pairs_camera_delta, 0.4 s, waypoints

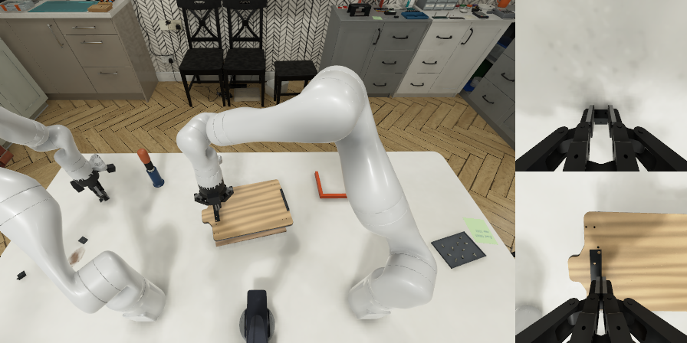R -137 110 785, 1 63 77, 97 -19 15, 0. L -630 93 952, 0 63 77, 70 55 -45, 19. Camera 1581, 0 -63 -77

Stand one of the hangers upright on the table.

R: position x=-2 y=+10 z=+12 rotation rx=+0.0 ry=+0.2 rz=+0.7 grip=+1 | L: position x=+1 y=+1 z=+1 rotation rx=+0.1 ry=+0.7 rz=+0.3 grip=-19
